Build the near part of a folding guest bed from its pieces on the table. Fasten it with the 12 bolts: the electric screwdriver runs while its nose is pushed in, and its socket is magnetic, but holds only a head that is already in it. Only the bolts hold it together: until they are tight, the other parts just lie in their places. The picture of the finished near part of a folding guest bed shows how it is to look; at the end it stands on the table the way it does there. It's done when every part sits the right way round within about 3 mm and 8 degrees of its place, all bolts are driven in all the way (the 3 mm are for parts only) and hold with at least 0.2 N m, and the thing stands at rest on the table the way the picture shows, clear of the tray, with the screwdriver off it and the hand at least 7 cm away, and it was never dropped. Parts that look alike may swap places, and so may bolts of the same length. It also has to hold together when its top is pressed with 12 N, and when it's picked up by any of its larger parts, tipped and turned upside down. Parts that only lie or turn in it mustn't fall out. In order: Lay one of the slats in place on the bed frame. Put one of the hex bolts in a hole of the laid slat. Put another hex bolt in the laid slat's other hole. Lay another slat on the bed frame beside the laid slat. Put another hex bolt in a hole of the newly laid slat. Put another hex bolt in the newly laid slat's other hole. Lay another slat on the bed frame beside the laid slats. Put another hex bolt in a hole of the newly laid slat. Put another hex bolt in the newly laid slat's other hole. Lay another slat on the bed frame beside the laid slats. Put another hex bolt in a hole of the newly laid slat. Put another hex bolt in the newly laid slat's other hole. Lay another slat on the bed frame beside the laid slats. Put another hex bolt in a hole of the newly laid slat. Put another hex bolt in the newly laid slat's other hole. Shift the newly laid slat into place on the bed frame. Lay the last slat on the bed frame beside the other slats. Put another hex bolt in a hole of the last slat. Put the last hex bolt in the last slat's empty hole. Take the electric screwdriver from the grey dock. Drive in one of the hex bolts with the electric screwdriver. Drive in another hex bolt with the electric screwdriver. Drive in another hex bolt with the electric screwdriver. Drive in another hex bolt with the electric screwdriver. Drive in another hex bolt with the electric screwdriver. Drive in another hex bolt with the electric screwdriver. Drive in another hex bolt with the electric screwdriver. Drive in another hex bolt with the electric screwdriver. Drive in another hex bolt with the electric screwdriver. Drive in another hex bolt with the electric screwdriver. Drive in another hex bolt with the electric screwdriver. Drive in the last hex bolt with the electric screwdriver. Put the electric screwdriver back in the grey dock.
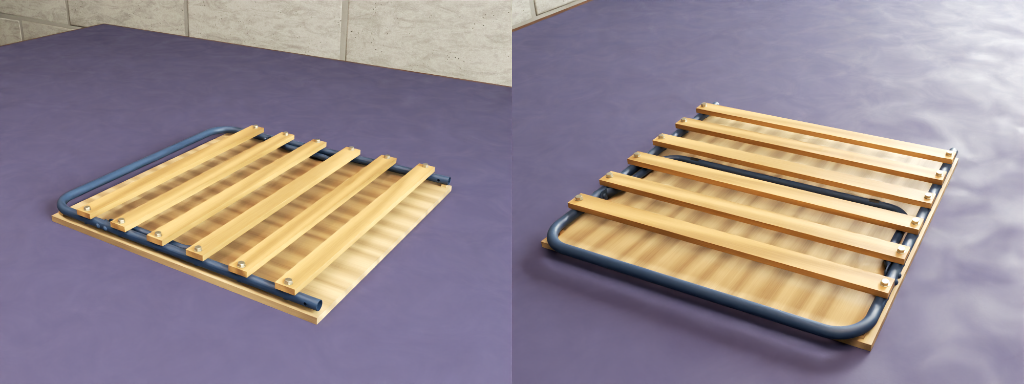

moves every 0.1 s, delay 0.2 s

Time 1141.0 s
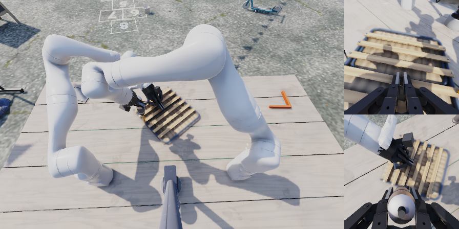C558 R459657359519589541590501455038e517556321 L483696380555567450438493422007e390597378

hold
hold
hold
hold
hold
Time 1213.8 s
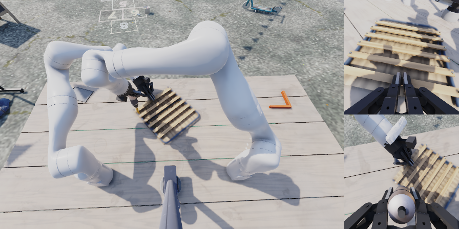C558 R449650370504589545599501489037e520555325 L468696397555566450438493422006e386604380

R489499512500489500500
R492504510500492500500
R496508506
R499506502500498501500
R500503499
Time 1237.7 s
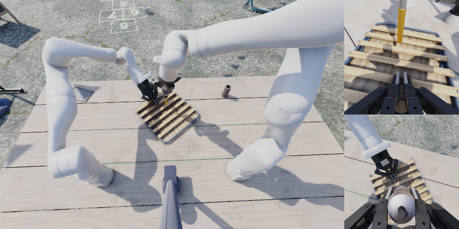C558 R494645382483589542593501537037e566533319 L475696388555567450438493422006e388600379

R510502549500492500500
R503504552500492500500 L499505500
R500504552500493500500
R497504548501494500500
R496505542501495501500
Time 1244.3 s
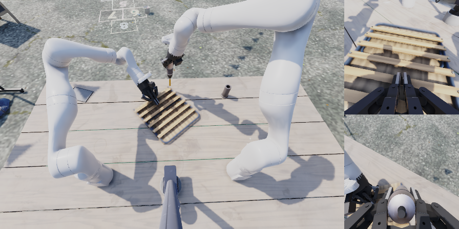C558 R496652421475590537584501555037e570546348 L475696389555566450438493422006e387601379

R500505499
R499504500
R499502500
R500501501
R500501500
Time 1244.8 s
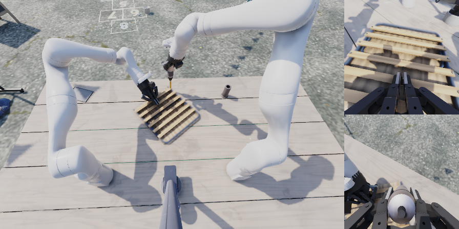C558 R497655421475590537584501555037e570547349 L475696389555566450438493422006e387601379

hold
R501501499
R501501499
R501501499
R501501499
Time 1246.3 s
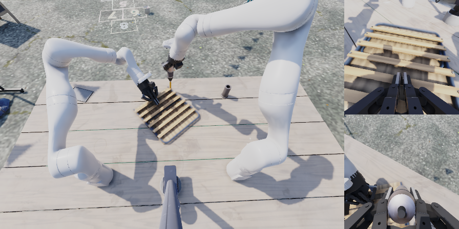C558 R497656421474589537584501555037e570547349 L475696389555566450438493422006e387601379

R499498500
R499499499
R500499498
R502499499
R502500500
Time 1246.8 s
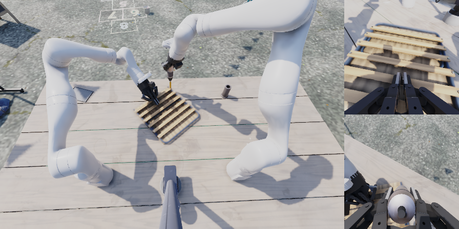C558 R496656421475589537584501555037e569547349 L475696389555566450438493422006e387601379

R502501502
R500501502
R498500501
R497500499
R498500497
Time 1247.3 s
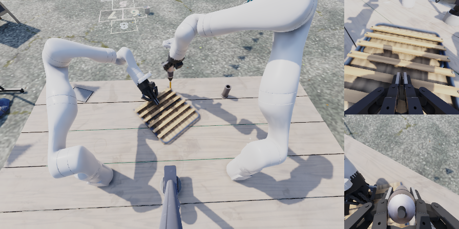C558 R497656421474590536584502555037e570547350 L475696389555566450438493422006e387601379

R500500497500499500500
R502500498
R503500501
R503500503
R501500504
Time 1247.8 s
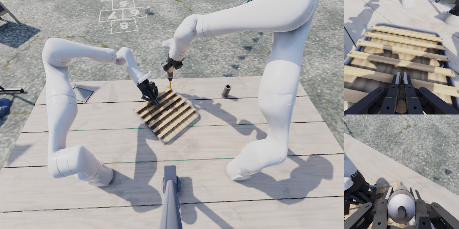C558 R497656421474589537583501556037e570547349 L475696389555566450438493422006e387601379

R498500502
R498500500
R499500499
R501499499
hold
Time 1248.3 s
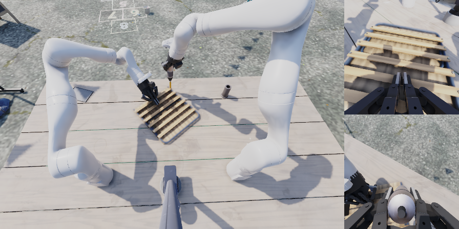C558 R496656421475590536583501555037e569548350 L475696389555566450438493422006e387601379

hold
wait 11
R500501499
R500502499
R500504499
R500506499
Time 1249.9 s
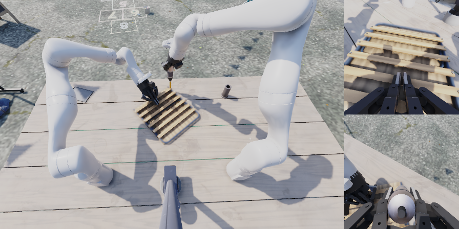C558 R496656421475590536583501555037e569547350 L475696389555566450438493422006e387601379

hold
R500505499
R501505499
hold
hold
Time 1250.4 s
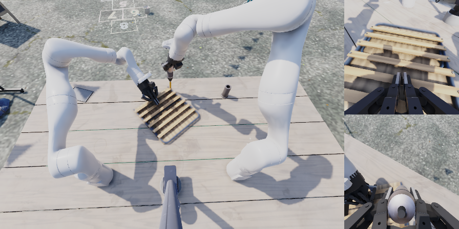C558 R496657421475590537583501556037e569547350 L475696389555566450438493422006e387601379

hold
R500505500
hold
hold
hold
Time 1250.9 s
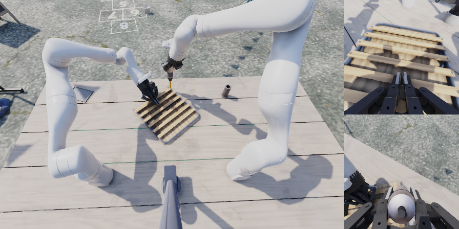C558 R496657421475590536583501556037e569548350 L475696389555566450438493422006e387601379

hold
hold
hold
hold
hold
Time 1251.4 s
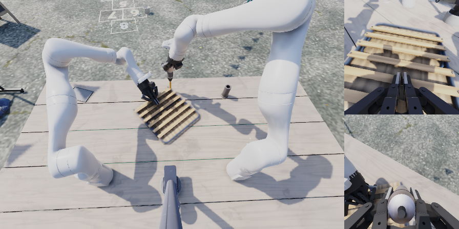C558 R496657421475590536583501556037e569548350 L475696389555566450438493422006e387601379

hold
hold
R500505500
hold
hold
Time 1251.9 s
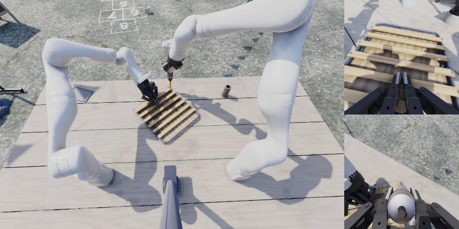C558 R496657421475590536583501556037e569548350 L475696389555566450438493422006e387601379

R501505499
hold
hold
hold
hold
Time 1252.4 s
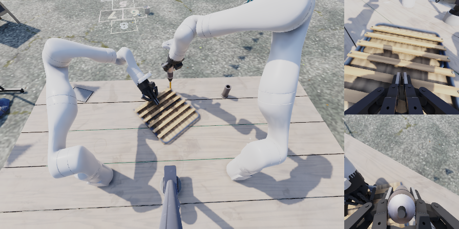C558 R496657421475590536583501556037e569548350 L475696389555566450438493422006e387601379

hold
hold
hold
R501505500
hold
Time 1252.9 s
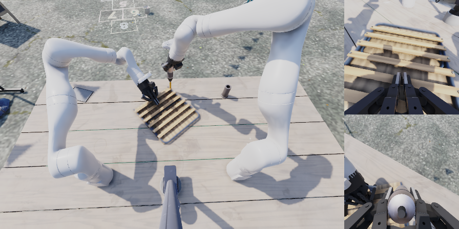C558 R496657421475590536583501556037e569548350 L475696389555566450438493422006e387601379

hold
hold
R500505500
hold
hold
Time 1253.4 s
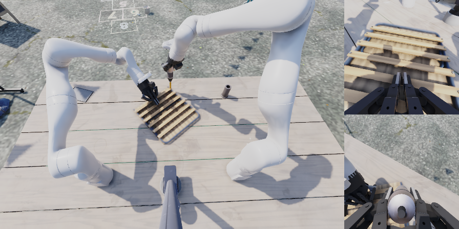C558 R496658421474590536583501556037e569548350 L475696389555566450438493422006e387601379

hold
hold
hold
hold
hold
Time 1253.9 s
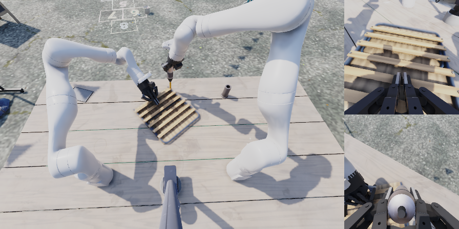C558 R496658421475590536583501556037e569548351 L475696389555566450438493422006e387601379

hold
hold
R501505499
hold
hold
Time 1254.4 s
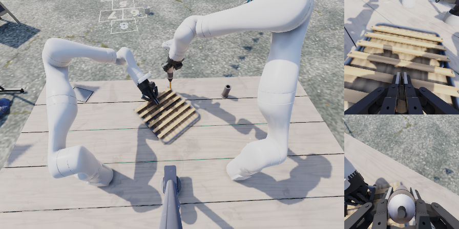C558 R496658421475590536583501556037e569548350 L475696389555566450438493422006e387601379

R501504500
hold
hold
hold
hold
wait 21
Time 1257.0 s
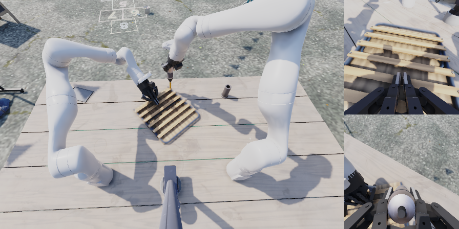C558 R496658421474590536583501556037e569548350 L475696389555566450438493422006e387601379

hold
hold
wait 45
R501501500
R501498500
R501495500
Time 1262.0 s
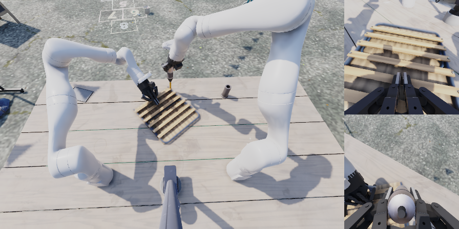C558 R496658421474590536583501556037e569548350 L475696389555566450438493422006e387601379

R501493500
R502488500 L500502500
R505481500499502499500 L500499499
R514475499500504500500e506488483 L500492499
R525476497500507500500 L498484500502500501505
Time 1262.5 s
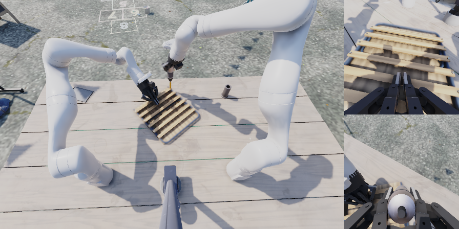C558 R497655421475590536583501555037e570547349 L475696389555567450438493422007e388600379

R538477496501510500500 L489475501507501506500
R545478494500511500500 L477471501511501512500
R551483494500512500500 L464468502516502518500e512426462
R552485495500512500500 L454470502519502521500
R551486494500512500500 L452471501520502522500
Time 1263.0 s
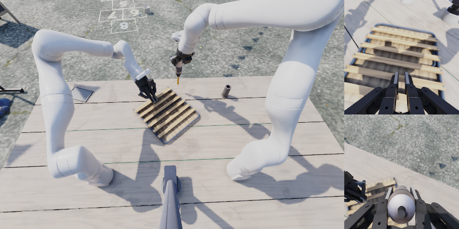C558 R514644419481590540591501542037e578538335 L469685389546578458438494422012e389578369

R552487494500513500500 L450474500519501521500
R553488494500513499500 L449475500517501518500
R553488494500513499500 L447478500514501516500
R552489495500513500500 L447481500512501513500
R550492495499513500500 L450483500510501510500
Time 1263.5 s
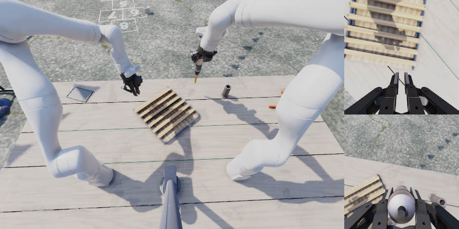C558 R541638416490589544598501520037e585533320 L443671390514598487437498422012e396549343

R550494495500513500500 L456486501507500506500
R549495494500512499500 L465489501504500504500
R550495494500512499500 L475494500
R548495494500512500500 L485498500501500501500
R544496494500511500500 L493501500
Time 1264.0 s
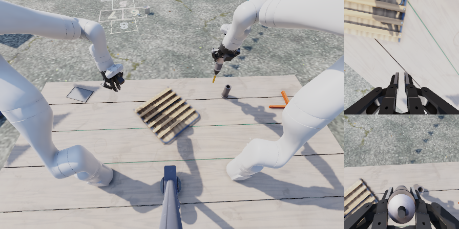C558 R567635414500589545600501498037e587530310 L420663390501600500437500422012e393541328

R535498495500509500500
R525501497500507499500
R517505498500505499500
R507508499 L500500500
R501509499
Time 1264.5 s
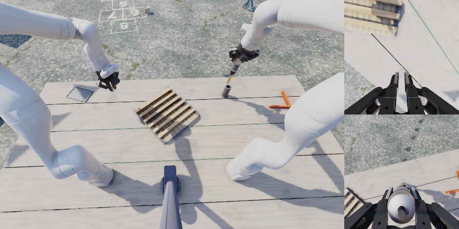C558 R585634411508589544598501481037e588530307 L417663390500600501437501422012e393541328

R499505500
hold
hold
hold
hold
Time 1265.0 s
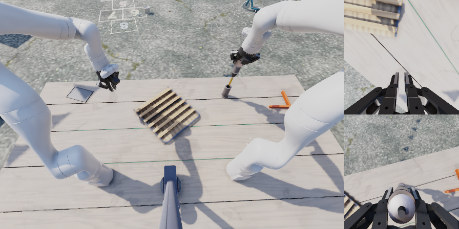C558 R587638411508590544598501480037e589530309 L417663390500600500437501422012e393541328

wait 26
R500500500
R499502499
R499507499
R499513499
R500519500
R500525500
R500528500
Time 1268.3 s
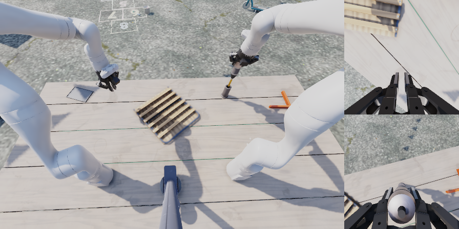C558 R586642411508590544598501480037e589531311 L417663390500600500437501422012e393541328

R500528499
R501524499
R500520499
R500516499
R500511500
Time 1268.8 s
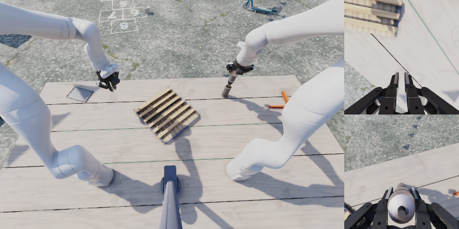C558 R587656411508589544598501480037e589533320 L417663390500600500437501422012e393541328

R500508499
R500504500
R499503500
hold
hold
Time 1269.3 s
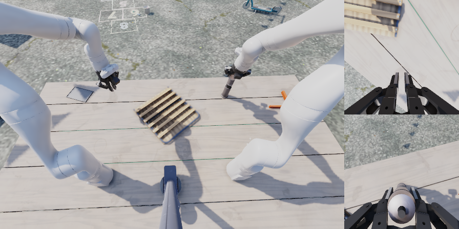C558 R587662411508590544598501480037e589534323 L417663390500600500437501422012e393541328

hold
hold
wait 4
R500500500501500501524
hold
hold
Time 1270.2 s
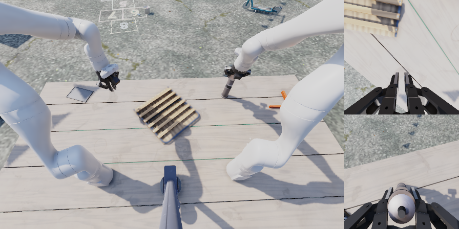C558 R587662411509590544598500480037e589534323 L417663390500600500437501422012e393541328

hold
hold
R500501500
R500499499
R500496497
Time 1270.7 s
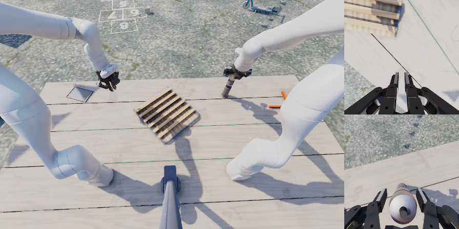C558 R587662411508589544598501480062e589534323 L417663390500600500437501422012e393541328

R499489494
R497482491
R496474489
R495469487
R496467487
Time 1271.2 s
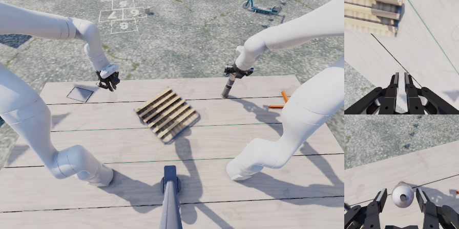C558 R585655408508589544598501480062e589532315 L417663390500600500437501422012e393541328

R497469488
R499475490499500500500
R499482492
R499489495
hold
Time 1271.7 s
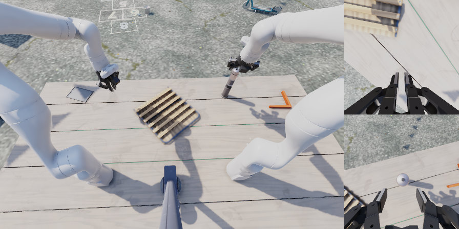C558 R584640402508589544598501480062e586529301 L417663390500600500437501422012e393541328

hold
hold
R500500500
hold
hold
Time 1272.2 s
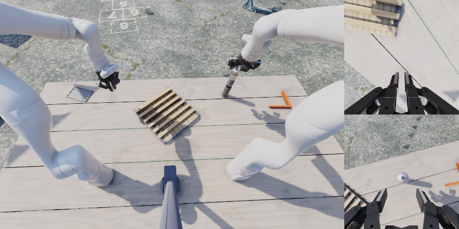C558 R584639401508589544598501480062e586529300 L417663390500600500437501422012e393541328

hold
hold
hold
hold
hold
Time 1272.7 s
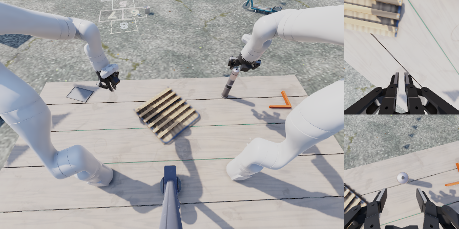C558 R584639401508589544598501480062e586529300 L417663390500600500437501422012e393541328

done
